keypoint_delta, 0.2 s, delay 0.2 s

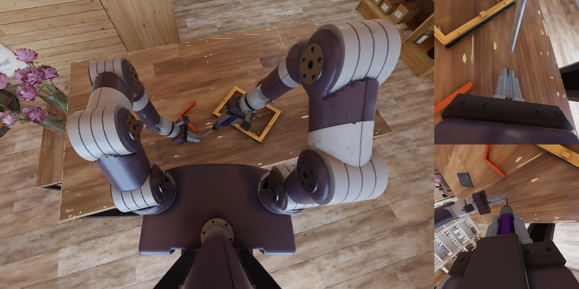R 29 591 339, -56 83 0, 83 56 0, 31. L -99 756 334, 68 74 1, 1 0 -100, 2. Base. Head 0 68. Camera 833, 0 93 37, 100 0 0

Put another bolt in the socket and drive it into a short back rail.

R494507498526517500474482500 L500500500500500504500500495 B500500500
